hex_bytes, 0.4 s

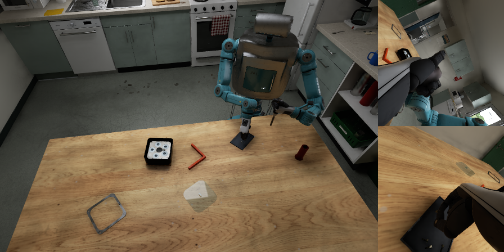R 337 1107 878, 17 98 -8, -54 3 -84, 0, tips 17 41 106, 19 54 108, 6 43 67. L 444 805 934, -46 -33 82, 88 -6 47, 0, tips 66 -95 79, 21 -31 69, 5 -32 60. Base. Camera 1902, -2 75 67, 100 3 0

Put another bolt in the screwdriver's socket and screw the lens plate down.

800800800800800800FFF8048167FA80080080080080380F800800800800800800FFF800800800800800800800800800800800800
